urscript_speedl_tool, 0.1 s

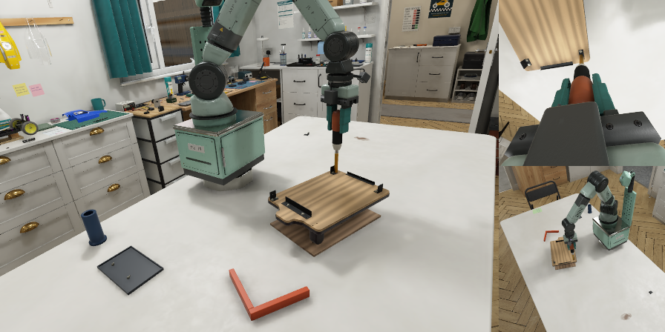R 239 283 860, 0 100 0, -58 0 82, 34. Camera 517, -3 41 91, 100 8 0

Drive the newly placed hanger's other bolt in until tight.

speedl(in_tool([0.001, -0.002, 0.008, 0.00, 0.00, 0.00]), a=5)
rq_move(189)
